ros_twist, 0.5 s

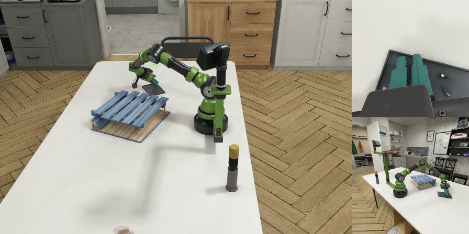R 335 -428 32, -41 -56 -72, -81 59 0, 10. Camera 27 1501 971, 8 -85 -52, -100 -8 -3

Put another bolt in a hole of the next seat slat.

twist: {linear: {x: -0.001, y: 0.001, z: -0.019}, angular: {x: -0.09, y: 0.05, z: 0.01}}
gripper: {position: 0.000}
